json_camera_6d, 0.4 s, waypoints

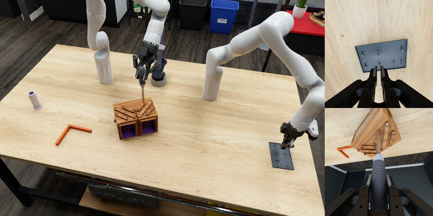R -94 -153 1182, -29 95 11, 90 31 -31, 29. L 573 171 1214, -9 70 71, -30 66 -69, 8. Camera 1046, 1 -71 -70
{"right": {"position": [-0.094, -0.153, 1.182], "rotation": [0.330, -0.011, 0.944, 0.898, 0.310, -0.311], "gripper": 0.029}, "left": {"position": [0.573, 0.171, 1.214], "rotation": [0.950, 0.274, -0.152, -0.301, 0.663, -0.686], "gripper": 0.008}}

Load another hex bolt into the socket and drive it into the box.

{"right": {"position": [-0.094, -0.153, 1.182], "rotation": [0.331, -0.011, 0.944, 0.898, 0.310, -0.311], "gripper": 0.000}, "left": {"position": [0.581, 0.184, 1.224], "rotation": [0.986, 0.124, -0.112, -0.167, 0.693, -0.702], "gripper": 0.009}}
